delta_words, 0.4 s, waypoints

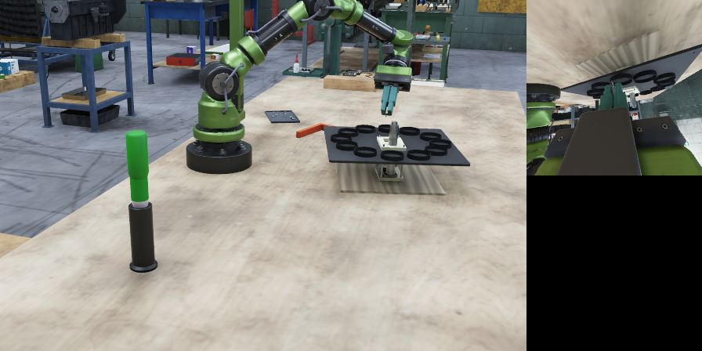R 335 373 1608, -24 74 -63, 94 1 -34, 6. Camera 504, 0 33 94, 100 -1 0

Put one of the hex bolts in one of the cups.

R right 25 down 2 near 49 tipnear 6 cw 4 tipleft 2 close 6
